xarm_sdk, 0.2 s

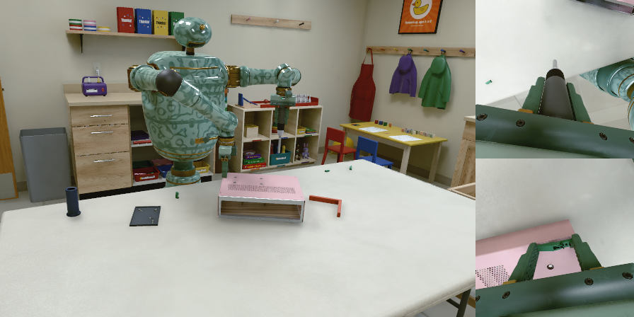R 398 -45 109, 0 0 -100, -73 69 0, 54. L 397 272 292, 1 -1 -100, -71 -71 0, 33. Base. Camera 1471 -912 600, -72 63 -30, 65 76 4
right.set_servo_cartesian([397.8, -44.8, 109.4, -179.8, 0.2, -133.3])
right.set_gripper_position(417)
left.set_servo_cartesian([397.4, 272.1, 292.0, -180.0, -0.9, -45.1])
left.set_gripper_position(253)
base.move(0.0, 0.0, 0.0)

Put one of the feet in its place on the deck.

right.set_servo_cartesian([397.3, -44.9, 109.9, -179.8, 0.2, -133.3])
right.set_gripper_position(525)
left.set_servo_cartesian([397.2, 272.0, 293.1, -179.9, -0.9, -45.1])
left.set_gripper_position(1)
